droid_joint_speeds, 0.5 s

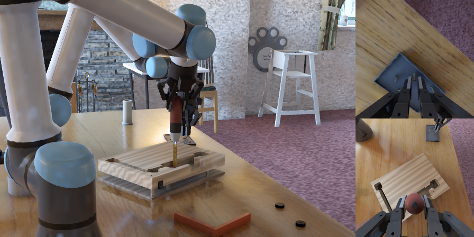R joints 18 -6 120 125 64 -65, 415 -50 236, 3 47 -88, 100 -7 0, 33. L joints -12 21 114 135 90 25, 603 393 40, -1 -1 -100, 60 -80 0, 11. Camera -56 -1439 525, 32 92 -22, 95 -32 2

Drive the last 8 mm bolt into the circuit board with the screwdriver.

[0.00, 0.00, 0.00, 0.00, 0.00, 0.00, 0.73, 0.00, 0.00, 0.00, 0.00, 0.00, 0.00, 0.87]
